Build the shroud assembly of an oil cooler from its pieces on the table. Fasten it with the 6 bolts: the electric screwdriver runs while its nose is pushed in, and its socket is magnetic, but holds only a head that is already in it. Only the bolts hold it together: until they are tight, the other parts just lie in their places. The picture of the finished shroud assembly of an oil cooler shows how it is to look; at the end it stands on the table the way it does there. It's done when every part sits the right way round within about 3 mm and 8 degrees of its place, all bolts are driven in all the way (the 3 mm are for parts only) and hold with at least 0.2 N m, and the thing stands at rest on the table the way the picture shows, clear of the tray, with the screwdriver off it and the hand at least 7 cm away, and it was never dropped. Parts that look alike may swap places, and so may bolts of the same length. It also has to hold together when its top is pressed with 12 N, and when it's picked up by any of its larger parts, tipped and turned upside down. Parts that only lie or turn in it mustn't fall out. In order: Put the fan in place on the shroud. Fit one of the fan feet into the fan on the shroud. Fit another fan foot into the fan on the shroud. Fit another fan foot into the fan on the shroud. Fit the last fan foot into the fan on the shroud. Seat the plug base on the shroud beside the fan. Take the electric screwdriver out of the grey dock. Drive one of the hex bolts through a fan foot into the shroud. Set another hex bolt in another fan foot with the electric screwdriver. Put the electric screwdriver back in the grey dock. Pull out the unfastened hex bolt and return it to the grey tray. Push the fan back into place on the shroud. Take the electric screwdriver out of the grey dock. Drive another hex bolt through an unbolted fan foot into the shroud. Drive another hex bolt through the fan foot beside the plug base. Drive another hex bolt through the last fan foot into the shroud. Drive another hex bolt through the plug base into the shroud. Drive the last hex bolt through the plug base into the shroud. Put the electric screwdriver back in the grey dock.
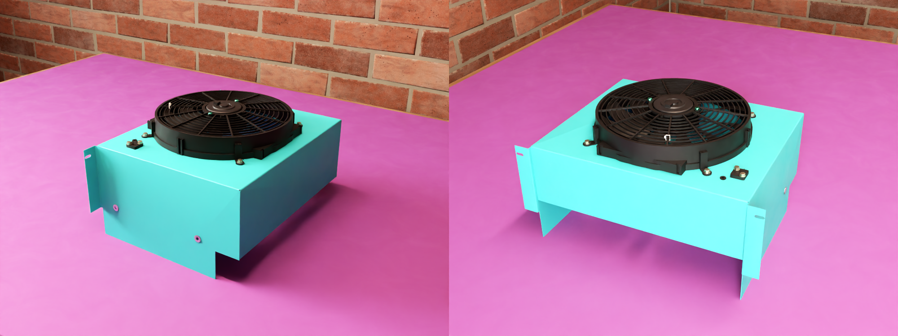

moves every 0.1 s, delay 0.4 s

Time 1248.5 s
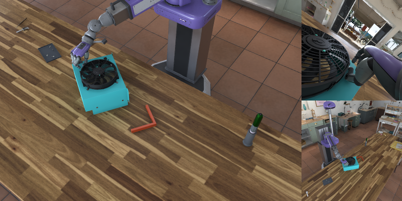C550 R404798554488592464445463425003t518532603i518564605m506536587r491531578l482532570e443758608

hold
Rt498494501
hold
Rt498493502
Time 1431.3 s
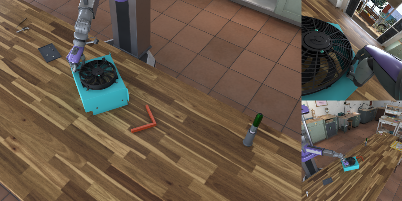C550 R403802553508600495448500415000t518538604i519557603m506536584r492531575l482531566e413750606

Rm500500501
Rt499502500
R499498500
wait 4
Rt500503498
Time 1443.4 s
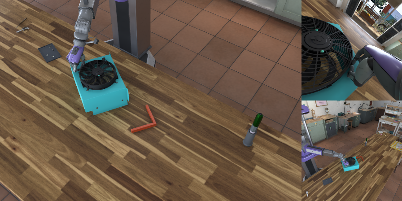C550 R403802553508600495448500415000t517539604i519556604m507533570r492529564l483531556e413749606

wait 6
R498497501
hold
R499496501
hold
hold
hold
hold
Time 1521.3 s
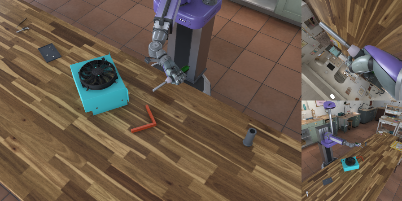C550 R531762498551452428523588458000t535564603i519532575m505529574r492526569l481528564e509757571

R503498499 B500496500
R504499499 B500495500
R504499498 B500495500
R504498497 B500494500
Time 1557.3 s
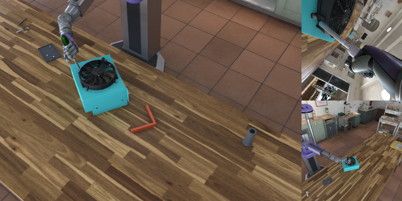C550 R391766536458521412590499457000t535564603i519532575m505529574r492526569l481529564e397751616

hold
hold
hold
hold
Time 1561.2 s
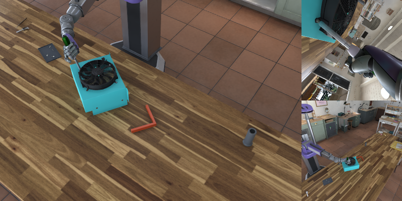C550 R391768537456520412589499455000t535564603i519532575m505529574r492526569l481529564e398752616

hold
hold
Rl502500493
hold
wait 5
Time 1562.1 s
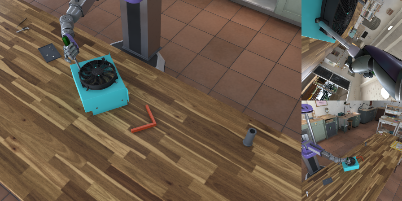C550 R391768537456520412589499455000t535564603i519532575m505529574r492526569l481529564e398752616

hold
hold
Rl502500493
hold
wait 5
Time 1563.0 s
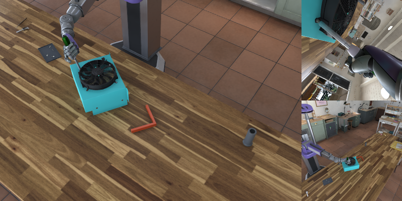C550 R391768537456520412589499455000t535564603i519532575m505529574r492526569l481529564e398752616

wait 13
R500499501
R500500500502500500500
R500500500
R499499501501500499500
R500499501500499499500
R501499501500497499500
R501500501500498500500
R498500502501503500500
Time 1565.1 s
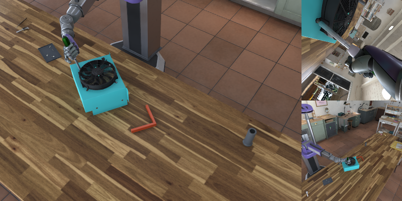C550 R392769537456521413589499455000t535564603i519532575m505529574r492526569l481529564e398752616

R498499503501505500500
R500498503501502500500
R501499502500498500500
hold
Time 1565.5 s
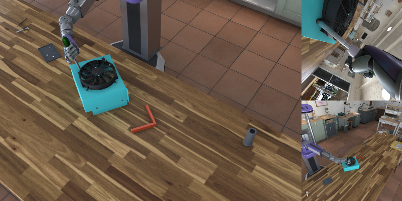C550 R391769536457521412590499456000t535564603i519532575m505529574r492526569l481529564e398752616

hold
hold
hold
hold
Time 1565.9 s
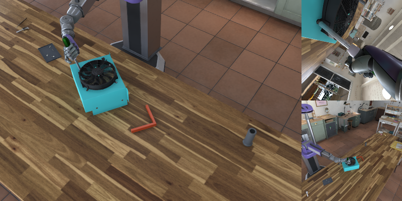C550 R392769537456521413589499455000t535564603i519532575m505529574r492526569l481529564e398752616

Rl502501494
hold
hold
hold
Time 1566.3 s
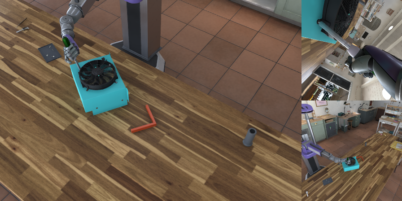C550 R392769537457521412589499455000t535564603i519532575m505529574r492526569l481529564e398753616

hold
hold
hold
hold
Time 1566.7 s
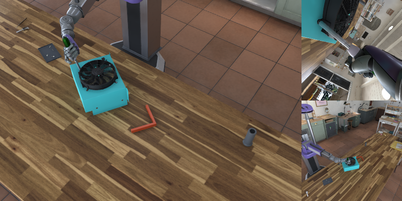C550 R392769537456521412589499455000t535564603i519532575m505529574r492526569l481529564e398753616

Rl502501493
hold
hold
hold
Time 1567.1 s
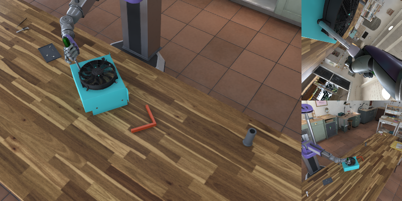C550 R392769537456521412589499455000t535564603i519532575m505529574r492526569l482529564e398753616

hold
hold
hold
hold
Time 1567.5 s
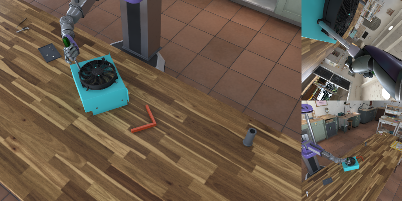C550 R392769537456521412589499455000t535564603i519532575m505529574r492526569l482529564e398753616

hold
hold
Rl502500493
hold
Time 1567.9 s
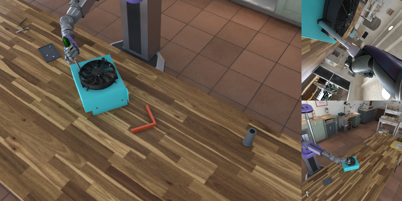C550 R392769537456521412589499455000t535564603i519532575m505529574r492526569l482529564e398753616

hold
hold
hold
hold
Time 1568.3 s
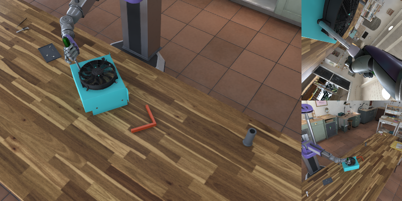C550 R392769537456521412589499455000t535564603i519532575m505529574r492526569l482529564e398753616

hold
hold
hold
hold
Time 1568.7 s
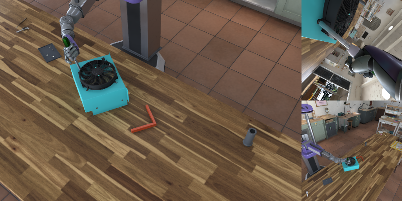C550 R392769537456521412589499455000t535564603i519532575m505529574r492526569l482529564e398753616

hold
Rl502501493
hold
hold
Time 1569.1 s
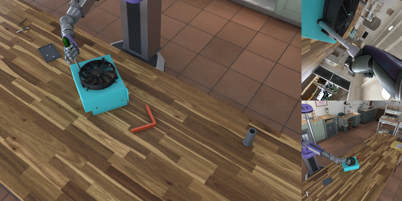C550 R392769537456521412589499455000t535564603i519532575m505529574r492526569l482529564e398753616

hold
hold
hold
hold
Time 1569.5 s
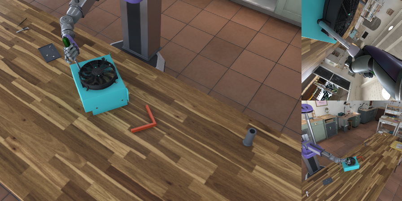C550 R392769537456521412589499455000t535564603i519532575m505529574r492526569l482529564e398753616

hold
hold
hold
hold
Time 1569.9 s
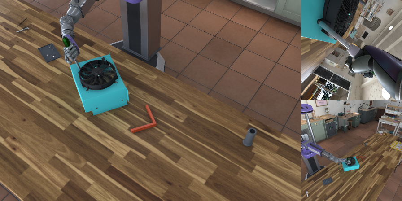C550 R392769537456521412589499455000t535564603i519532575m505529574r492526569l482529564e398753616

Rl502501494
hold
hold
hold
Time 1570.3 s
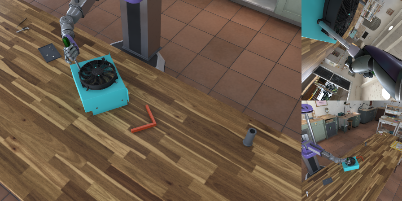C550 R392769537456521412589499455000t535564603i519532575m505529574r492526569l482529564e398753616

hold
hold
hold
hold
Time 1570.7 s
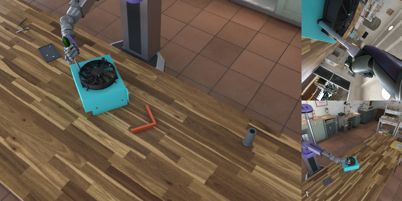C550 R392769537456521412589499455000t535564603i519532575m505529574r492526569l482529564e398753616

hold
hold
hold
R500499501
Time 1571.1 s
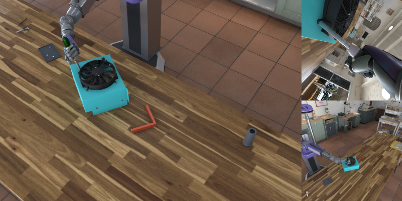C550 R392769537456521412589499455000t535564603i519532575m505529574r492526569l482529564e398753616

R500499500
R501499499
R501498499l502501493
hold
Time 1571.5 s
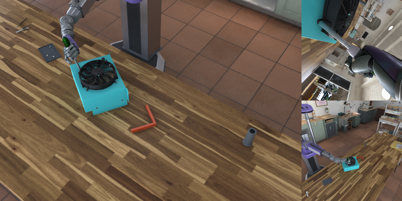C550 R392769537456521412589499455000t535564603i519532575m505529574r492526569l482529564e398753616

R499498503t499502499
R499498505t498503499
R498498505t498503498
R498498505
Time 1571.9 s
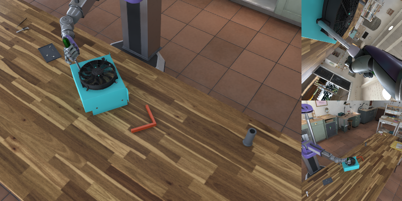C550 R392770536457521412590499455000t535564603i519532575m505529574r492526569l482529564e398753615

R499498505t499502499
R500498503t500501500
R500499500
R501499498
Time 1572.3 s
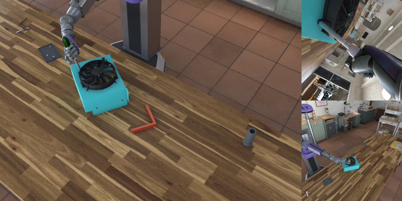C550 R391769537456521412589499455000t535564602i519532575m505529574r492526569l482529564e398753616

R502499498
R502498498l502501494
R501498499t499502499
R500498501
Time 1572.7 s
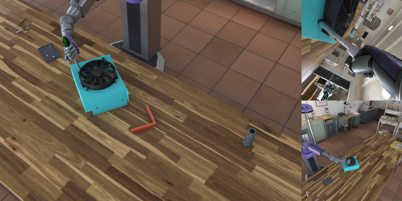C550 R391769537456521413589499455000t535564603i519532575m505529574r492526569l481529564e398753616

R499498503t499502498
R498498505
R498498505t498503498
R498498505
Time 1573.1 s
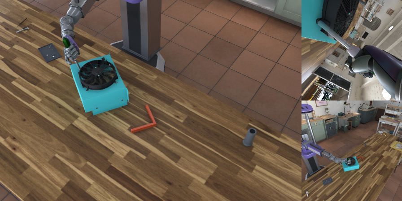C550 R392770536457521412590499456000t535564603i519532575m505529574r492526569l481529564e398753615

R498498505t499501500
R499498503
R501498500
hold
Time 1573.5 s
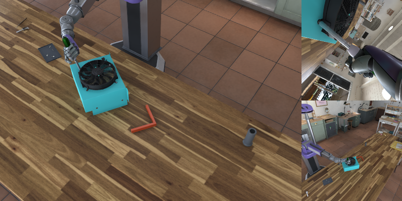C550 R391769537457521412589499455000t535565602i519532575m505529574r492526569l481529564e398753616

R501498500
hold
hold
hold
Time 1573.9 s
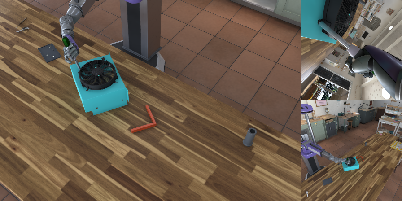C550 R391769537456521412589499455000t535564603i519532575m505529574r492526569l481529564e398753616

hold
Rl502500493
hold
hold
hold
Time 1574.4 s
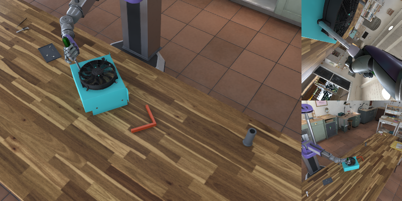C550 R392769537456521412589499455000t535564603i519532575m505529574r492526569l481529564e398753616

hold
hold
hold
hold
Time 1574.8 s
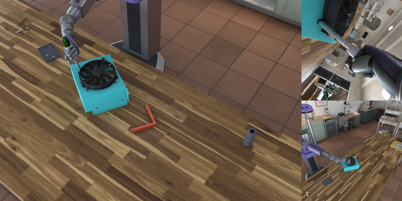C550 R392769537456521412589499455000t535564603i519532575m505529574r492526569l481529564e398753616

hold
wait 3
Rt499502499
hold
hold
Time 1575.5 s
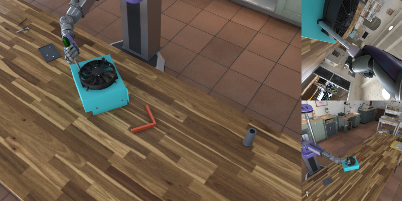C550 R392769537456521412589499455000t535564603i519532575m505529574r492526569l481529564e398753616

Rt499503498l502501494
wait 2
Rt499502499
Rt499501499
hold
Rt500501500
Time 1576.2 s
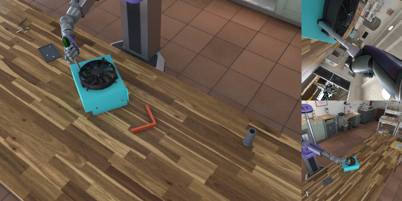C550 R392769537456521412589499455000t535565602i519532575m505529574r492526569l481529564e398753616

R500498500
R500498499
R501498499t499502499
R501498500
R500498501
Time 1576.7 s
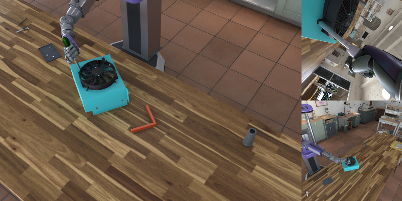C550 R392769537456521412589499455000t535564603i519532575m505529574r492526569l481529564e398753616

R499498503t498503498
R498498505
R498498506
R498498505t499503498
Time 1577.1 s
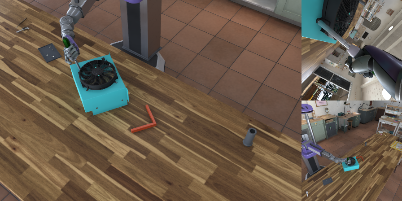C550 R392769536457521412590499456000t535564603i519532575m505529574r492526569l482529564e398753615

R498498504t499502499
R499498502t500501500
R501498500
R502498499
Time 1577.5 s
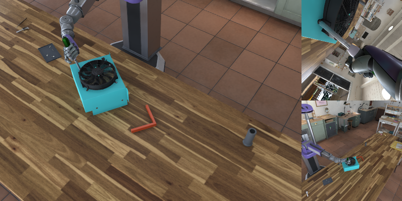C550 R391769537456521412589499455000t535565602i519532575m505529574r492526569l481529564e397753616

R502498498t499501499
R501498498l502500493
R501498499
R500498501t499502499
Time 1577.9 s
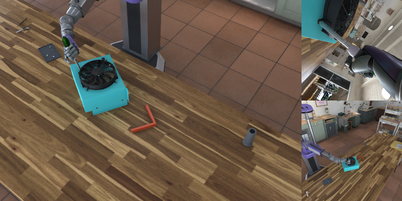C550 R391769537456521412589499455000t535564603i519532575m505529574r492526569l481529564e398753616

R499498503
R499498505
R499498506t498503499
R498498505
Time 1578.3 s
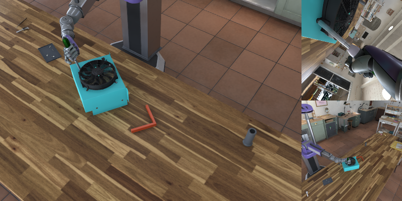C550 R392769536457521412590499455000t535564602i519532575m505529574r492526569l482529564e398753615

R498498504t499502499
R500498503
R501498501t500501499
R501498499
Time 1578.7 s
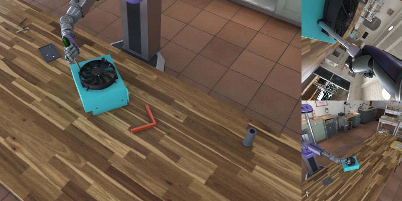C550 R391769537456521412589499455000t535565603i519532575m505529574r492526569l481529564e398753616

hold
Rl502501494
R500498501t499501499
Rt499502499
